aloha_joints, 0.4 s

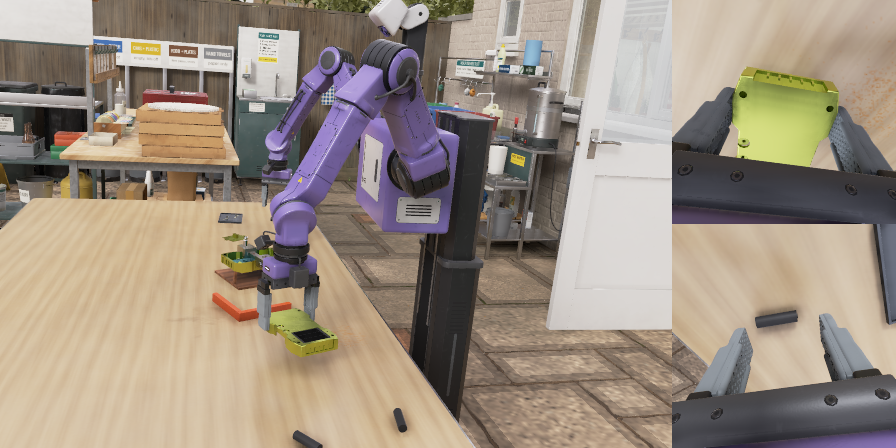R joints 161 32 -41 116 -10 -35 83, 326 -527 823, 0 0 -100, 96 -29 0, 66. L joints 155 25 -26 118 -9 -34 103, 380 448 826, 0 0 -100, -92 -39 0, 89. Torso joints 674. Base. Camera 514 1579 1320, -18 -95 -25, -98 17 7
[2.703, 0.430, -0.456, 2.060, -0.159, -0.596, 1.801, 0.95, 2.810, 0.551, -0.710, 2.021, -0.178, -0.609, 1.457, 0.70, 0.674, 0.000, 0.000, 0.000]

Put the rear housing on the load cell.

[2.704, 0.310, -0.186, 2.062, -0.162, -0.711, 1.792, 0.84, 2.808, 0.554, -0.710, 2.019, -0.179, -0.608, 1.456, 0.70, 0.675, 0.000, 0.000, 0.000]
